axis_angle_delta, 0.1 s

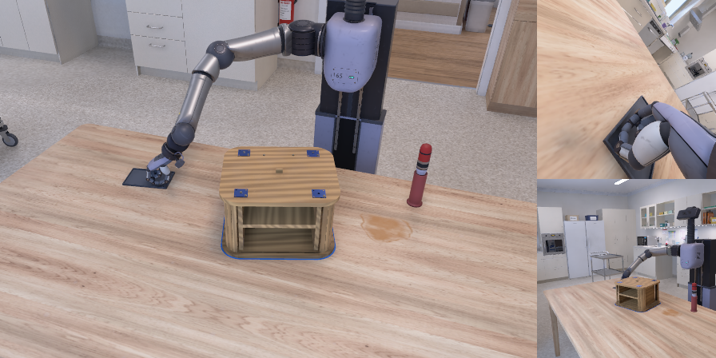R 504 -499 5, -2 5 -100, 29 -95 -5, 0, tips 15 34 90, 16 45 91, 6 37 53, -9 36 47. Base. Camera 1632 247 912, -79 -26 -56, -32 95 1

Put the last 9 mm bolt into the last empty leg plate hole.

position: 0.0 0.0 0.2; thumb: 0.1 0.4 -0.2; index: 0.1 -0.3 -0.2; middle: 0.0 0.0 0.0; ring: 0.0 0.0 0.0
